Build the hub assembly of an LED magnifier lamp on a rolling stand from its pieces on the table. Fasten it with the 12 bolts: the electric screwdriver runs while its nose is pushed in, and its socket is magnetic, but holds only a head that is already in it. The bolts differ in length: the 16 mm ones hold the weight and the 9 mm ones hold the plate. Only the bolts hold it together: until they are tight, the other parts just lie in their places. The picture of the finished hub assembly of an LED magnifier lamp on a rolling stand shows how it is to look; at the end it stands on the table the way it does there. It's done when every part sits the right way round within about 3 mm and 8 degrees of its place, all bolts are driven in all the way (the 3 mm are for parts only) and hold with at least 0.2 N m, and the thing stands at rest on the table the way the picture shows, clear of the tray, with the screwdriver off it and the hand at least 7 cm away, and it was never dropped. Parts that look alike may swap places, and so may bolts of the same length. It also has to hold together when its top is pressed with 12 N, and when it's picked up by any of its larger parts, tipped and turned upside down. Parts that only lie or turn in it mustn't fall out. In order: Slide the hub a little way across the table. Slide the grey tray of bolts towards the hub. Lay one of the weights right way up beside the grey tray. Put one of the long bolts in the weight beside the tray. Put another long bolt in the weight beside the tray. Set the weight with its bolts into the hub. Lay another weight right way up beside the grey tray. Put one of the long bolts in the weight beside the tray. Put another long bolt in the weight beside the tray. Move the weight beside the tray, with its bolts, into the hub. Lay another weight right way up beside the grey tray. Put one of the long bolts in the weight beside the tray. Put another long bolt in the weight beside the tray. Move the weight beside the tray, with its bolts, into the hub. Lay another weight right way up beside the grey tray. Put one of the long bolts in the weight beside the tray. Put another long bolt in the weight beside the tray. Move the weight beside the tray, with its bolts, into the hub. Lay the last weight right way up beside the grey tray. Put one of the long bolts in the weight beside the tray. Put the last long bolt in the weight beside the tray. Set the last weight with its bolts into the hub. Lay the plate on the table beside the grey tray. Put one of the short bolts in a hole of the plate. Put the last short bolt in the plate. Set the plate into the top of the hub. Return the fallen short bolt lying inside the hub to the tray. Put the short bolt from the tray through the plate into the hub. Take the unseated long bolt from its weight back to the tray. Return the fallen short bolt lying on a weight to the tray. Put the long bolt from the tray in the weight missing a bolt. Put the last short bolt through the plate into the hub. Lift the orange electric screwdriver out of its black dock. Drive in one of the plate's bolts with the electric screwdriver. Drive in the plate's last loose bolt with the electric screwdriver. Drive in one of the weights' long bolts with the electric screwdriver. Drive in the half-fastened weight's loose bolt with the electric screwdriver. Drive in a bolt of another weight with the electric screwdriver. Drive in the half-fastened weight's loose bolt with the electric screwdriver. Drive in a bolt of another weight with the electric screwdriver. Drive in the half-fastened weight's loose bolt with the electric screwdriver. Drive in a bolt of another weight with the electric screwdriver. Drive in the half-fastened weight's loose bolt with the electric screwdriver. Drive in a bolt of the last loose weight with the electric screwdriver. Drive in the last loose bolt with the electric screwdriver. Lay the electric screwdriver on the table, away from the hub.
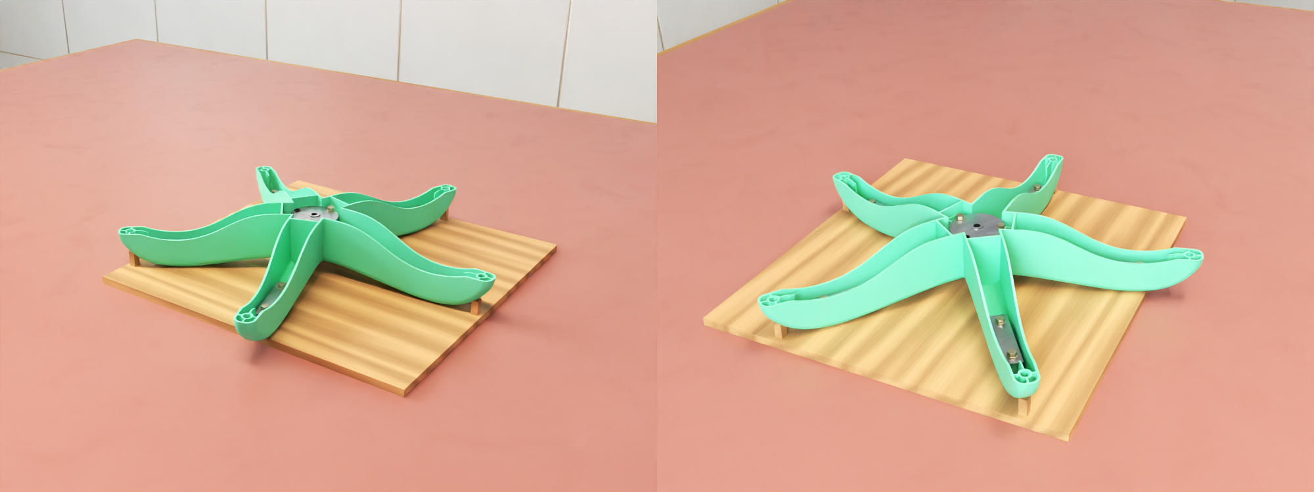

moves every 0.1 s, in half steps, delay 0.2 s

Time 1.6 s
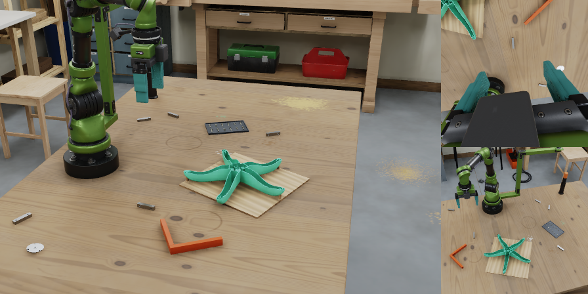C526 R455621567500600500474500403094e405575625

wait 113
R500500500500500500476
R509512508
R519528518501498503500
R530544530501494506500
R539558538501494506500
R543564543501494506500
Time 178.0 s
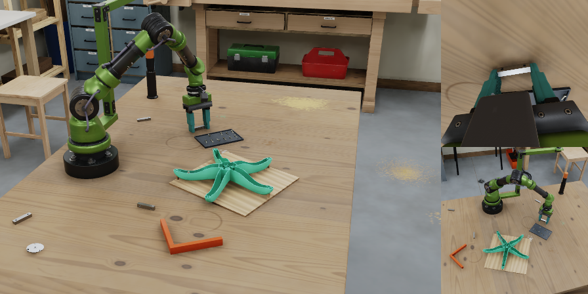C526 R480705703505599491586500550051e451600653

R501492498484500492500
R502490501477500487500
R500492500472498484500
R500494500471500483500
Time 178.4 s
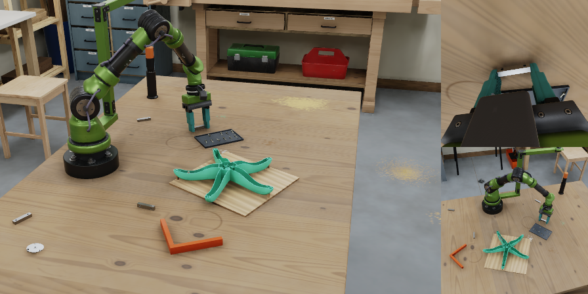C526 R480704703510598483586500550051e448599659

R500494500469500482500
R500494500469500482500
R500496500469500482500
R500498500469500482500
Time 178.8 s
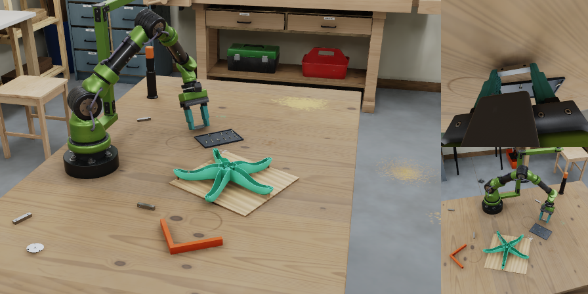C526 R480703703522590462586500551051e444602671

R500498500471500483500
R500498500471500483500
R499498502470500484500
R499498502471500486500
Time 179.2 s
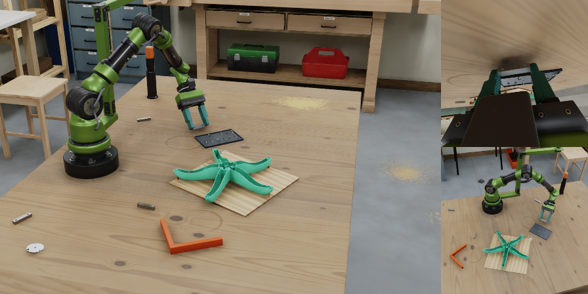C526 R480702702533575443586500550051e440608683

R499498502474500485500
R499502502482498488500
R500506500488500492500
R500504500492500497500
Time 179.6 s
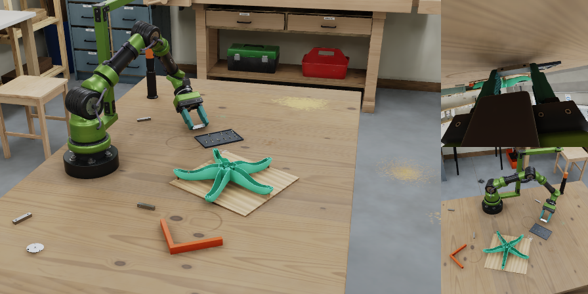C526 R480702703540559430586501550051e439615689

R500502500497500501514
R500500500500500500511
hold
hold
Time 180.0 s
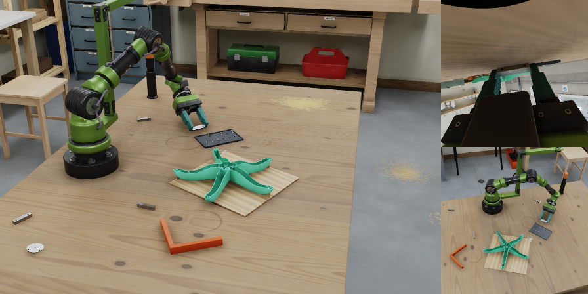C526 R480703703542553426586501551051e440619690

hold
hold
hold
hold
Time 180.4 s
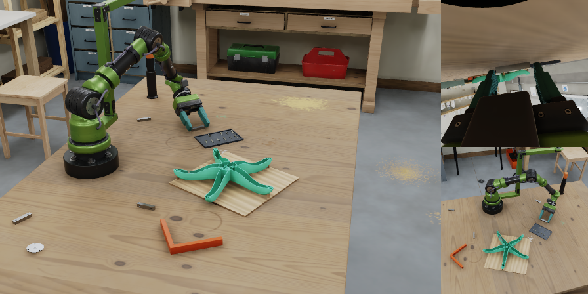C526 R480703703543553427586501551062e440619690

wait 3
Re508502496
R500496500500500500508
R500482500503500502500
R500470500508500503500
R501470498514500507500
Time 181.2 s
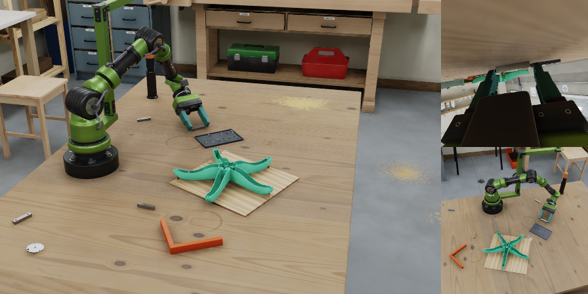C526 R480702703542553427586501551062e441619690

R501476498517500511500
R500480500515500510500
R500486500513500506500
hold
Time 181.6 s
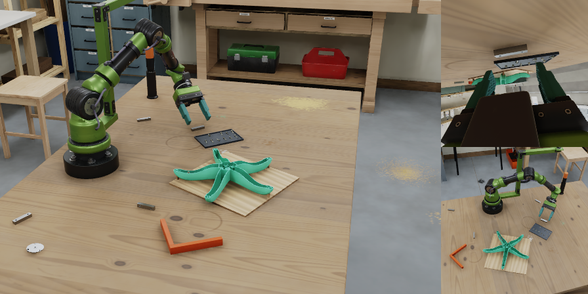C526 R480696703539563433586501551070e442611683

R500498500502500501500
R500500500
hold
Re482494512
hold
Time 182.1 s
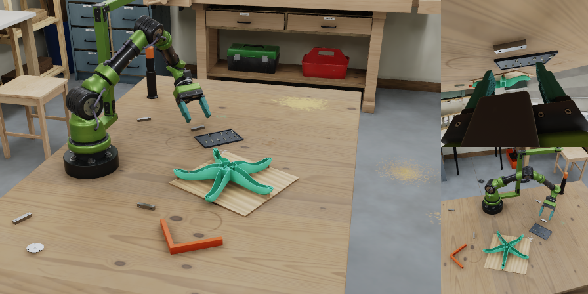C526 R480694703538567436586501551070e442608680

hold
hold
hold
hold
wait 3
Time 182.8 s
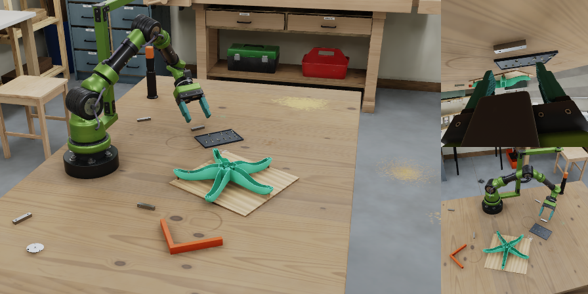C526 R480694703538567436586501551070e440607682

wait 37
R508500496502504501462
R528498483502512501500
R552496470503520502500
R568496459505528503500
R573498455506530502500
R563498463504524501500
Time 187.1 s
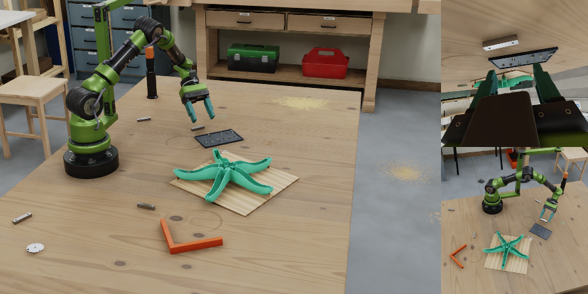C526 R486694699531568434590501543054e443608680

R543498476502516501500
R522498488500508500500
hold
hold
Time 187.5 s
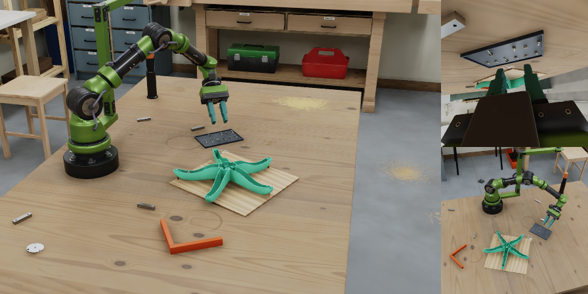C526 R499693691518571431597501526032e450613677

hold
Re490494508
hold
hold
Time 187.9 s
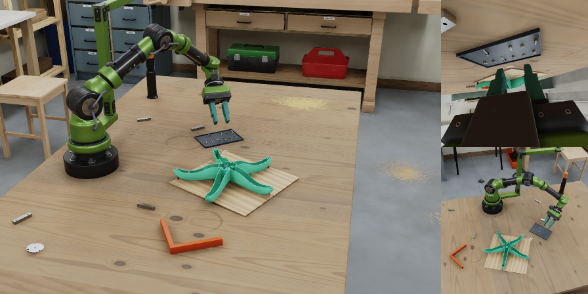C526 R500693691517570431597501525032e449613677

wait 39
R500502500500500500478
R500508500
R500514500
R500516500
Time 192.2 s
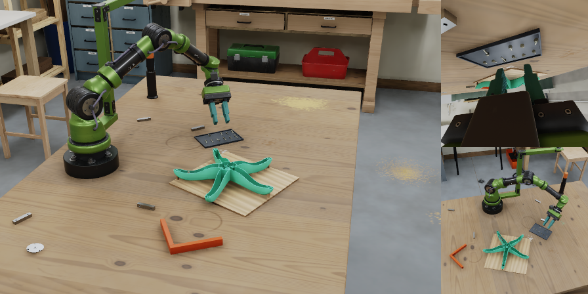C526 R500694691517570431597501525024e449614678

R500518500
R500518500
R500516500
R500514500
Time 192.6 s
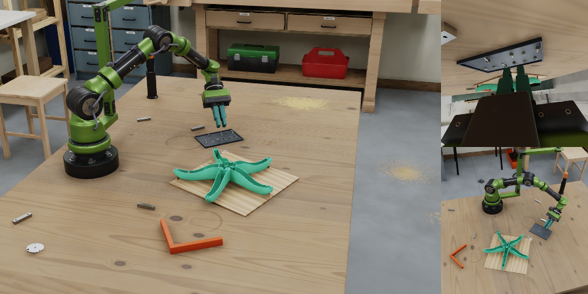C526 R500697691517570431597501525010e450615678

R500512500
R500510500
R500510500
R500510500
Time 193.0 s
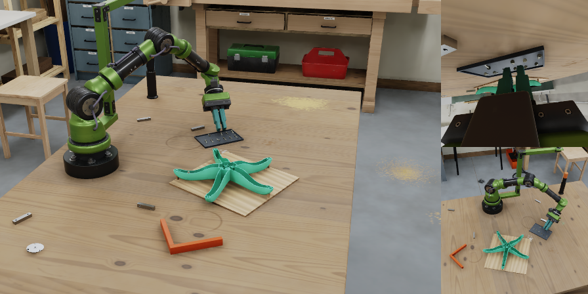C526 R500700691517570431597501525010e450617679

R500508500
R500506500
R500506500
hold
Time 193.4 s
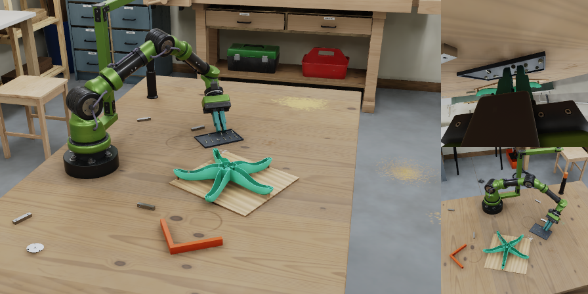C526 R500702691517570431597501525010e451618679

R500502500500502500490
hold
hold
hold
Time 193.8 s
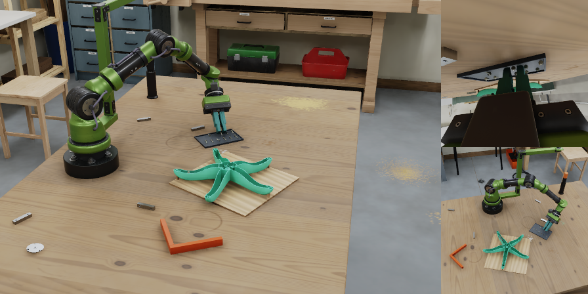C526 R500703691517570431597501524010e451619680

hold
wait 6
Re466492533
hold
hold
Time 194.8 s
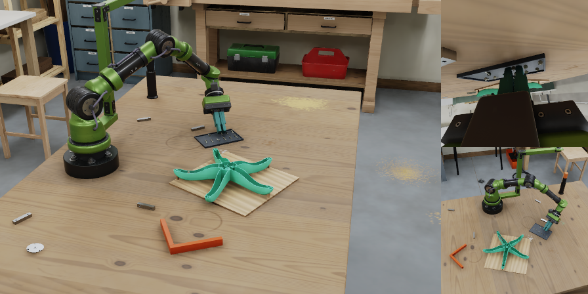C526 R500703691517570431597501524006e448618682

hold
R498498499
R498480499502500501500
R500458500504498501500
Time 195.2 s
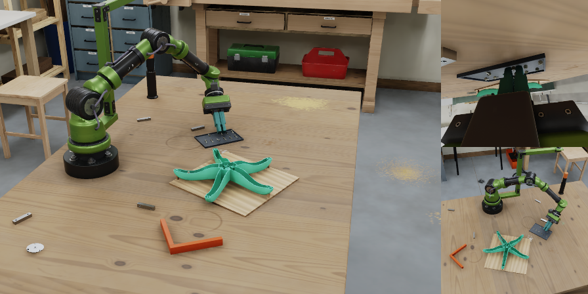C526 R500703691517570431597501524006e447618684

R497460505512498503500
R492476509524496507500
R489492512532494509500
R487502513534492511500
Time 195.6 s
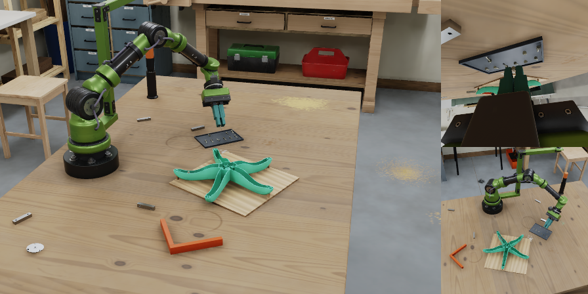C526 R499696692516576437597501526006e445612681

R487506513534492511500
R488504514534494511500
R487504516534494511500
R486504514535494512500
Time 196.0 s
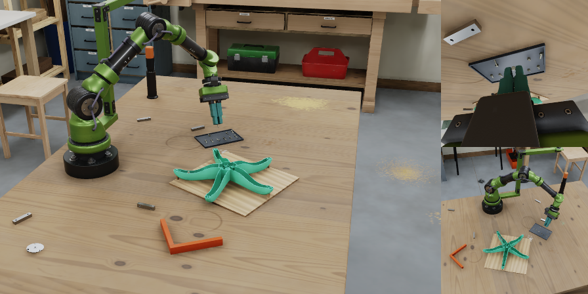C526 R496696695512592462595501532006e446601668

R486504514534494513500
R486504514534492513500
R486502514533492512500
R485502512533494512500
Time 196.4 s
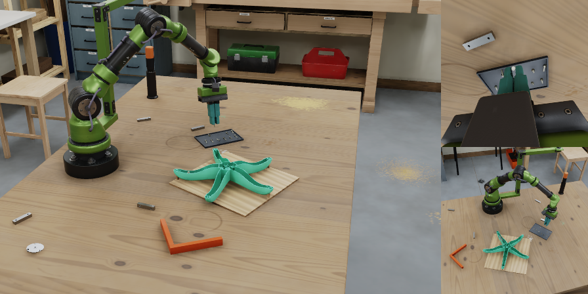C526 R493697698504599487593501537006e447597657

R484502513533494515500
R486500514533494515500
R486500514533492515500
R484500513533492515500
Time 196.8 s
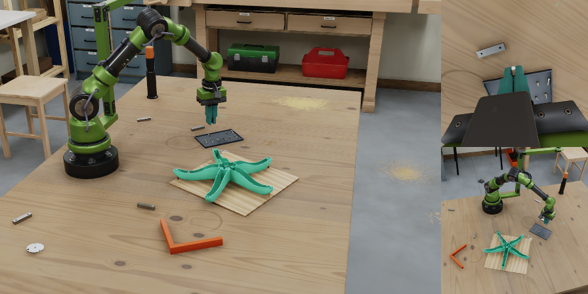C526 R490697701495599509591500541006e449596649

R484498513532494517500
R483498511532494517500
R483498511532494517500
R485498512530494516500
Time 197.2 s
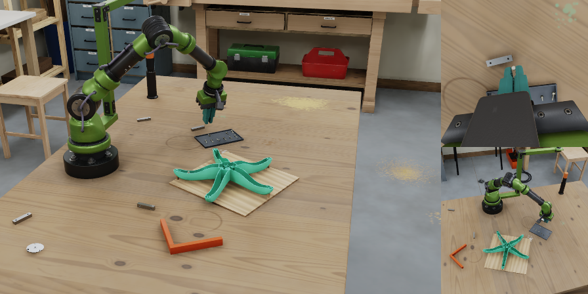C526 R487697704483593533589500546006e454599637

R488498511526494512500
R490498508519494511500
R495498504510498507500
R499500502503500502500
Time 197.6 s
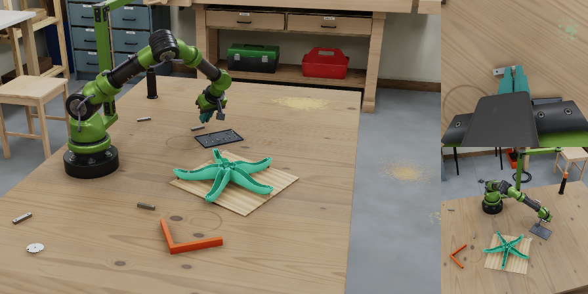C526 R483697706472582550587499550006e459607626

R500500500
hold
hold
hold
hold
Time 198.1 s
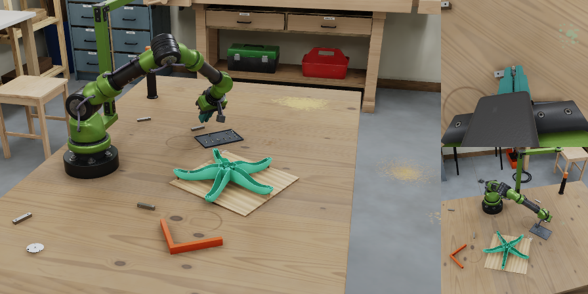C526 R483696707470580552586500551006e460609624

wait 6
R500504500
R500518500
R500528500
R500522500
R500514500
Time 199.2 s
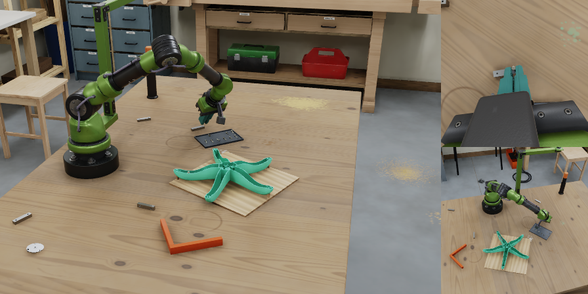C526 R483699707470580552586500551006e461610624

R500510500
R500506500
hold
hold
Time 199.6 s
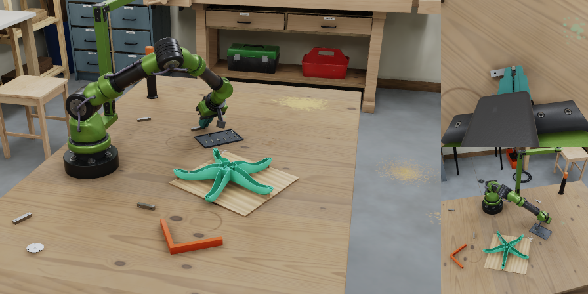C526 R483702707469579553586500551006e462612624

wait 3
R500506500
hold
R501504498
R498504499
hold
R499502502
hold
R500504500
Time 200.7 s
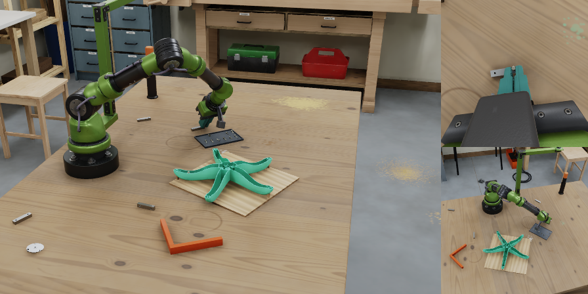C526 R483702707470579553586499551006e462612624

R502504501
R502502501
R501502498
R502502497
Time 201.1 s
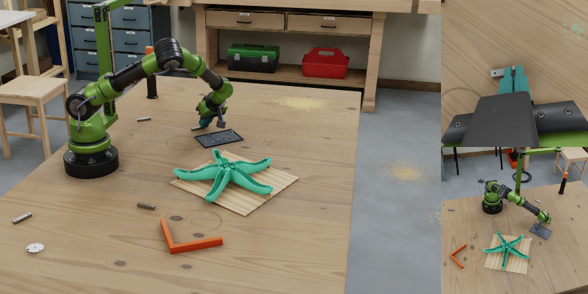C526 R483702707469579552586500551006e462612625

R499502497
R497502501
R499502502
R499502502
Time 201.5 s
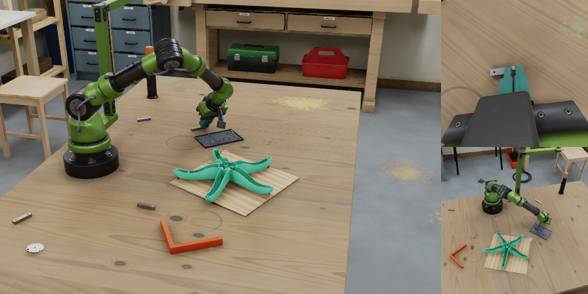C526 R483702706470580552586500551006e462612624

R500502500
R500504500
R500504500498500499500
hold
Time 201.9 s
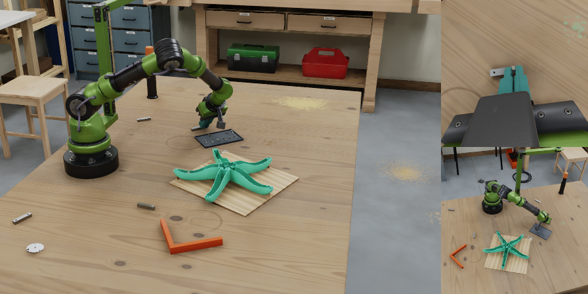C526 R483702706470580552586500551006e462612625

R500502500
R500504500499500497500
R500504500
R500504500498502499500
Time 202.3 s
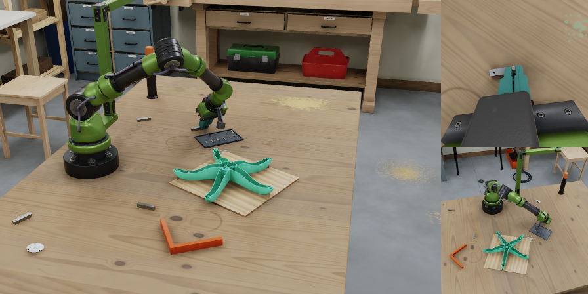C526 R483703706470580552586500551006e462612625

hold
R500504500498500499500
hold
R500506500
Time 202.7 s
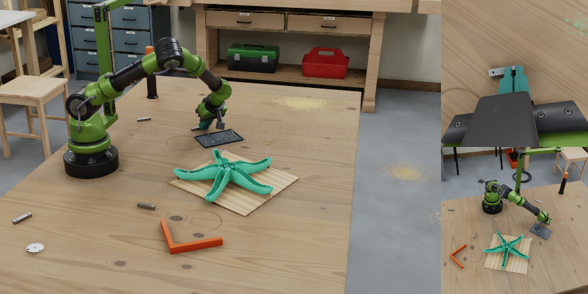C526 R483704706471581551587499550006e462612625

hold
R501504498498500499500
hold
R501502498
hold
R500500500500500500500
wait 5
R500500500500500500514
R500500500500500500507
hold
hold
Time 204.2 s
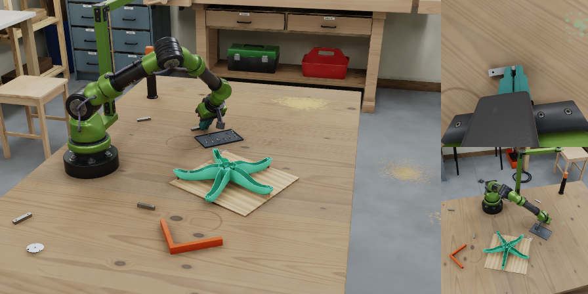C526 R483704706472581551586499550006e462612626

hold
hold
hold
hold
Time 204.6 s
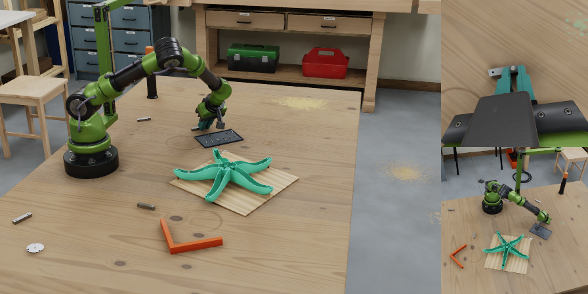C526 R483704706472581551586499550013e462612626

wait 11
R500498500
R500482500
R501460498498500499519
R504460493489500495500
R512472486479500488500
R515486481474500485500
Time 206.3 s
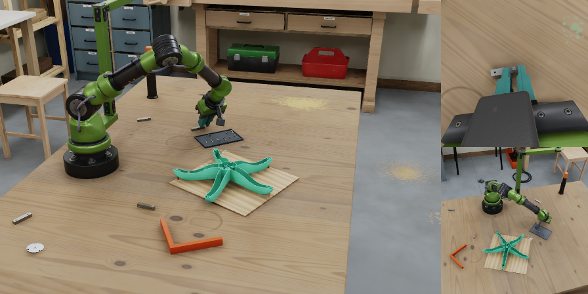C526 R484698706472582550586499550013e459607627

R517496478471500483500
R517502478468500483500
R517502478468502483500
R518502476469502482500
